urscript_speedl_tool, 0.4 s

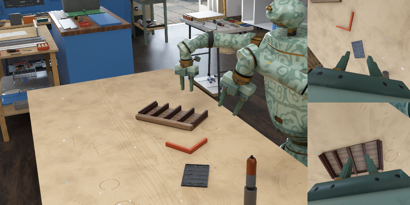R 127 696 1877, 0 100 0, 85 0 -53, 38. L 233 565 1306, -28 93 25, 74 37 -55, 52. Base. Camera 1598, -2 38 93, 100 6 0

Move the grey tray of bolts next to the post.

speedl(in_tool([0.001, -0.001, 0.000, 0.00, 0.00, 0.00]), a=5) # right
rq_move(167) # right
speedl(in_tool([0.000, 0.000, 0.000, 0.00, 0.00, 0.00]), a=5) # left
rq_move(135) # left
set_base([0.000, -0.081, 0.001])
